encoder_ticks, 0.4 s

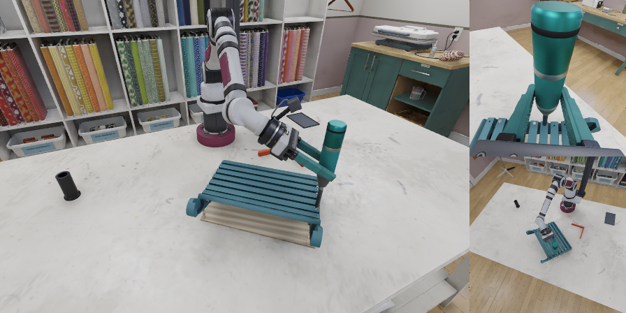R joints 14 45 83 65 61 46, 601 50 221, 58 67 -46, 75 -66 -1, 38. Camera 926 -336 564, -75 35 -56, 42 91 0
2204,2558,2992,2789,2746,2567,38

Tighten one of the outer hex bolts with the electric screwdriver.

2204,2559,2995,2792,2747,2563,0
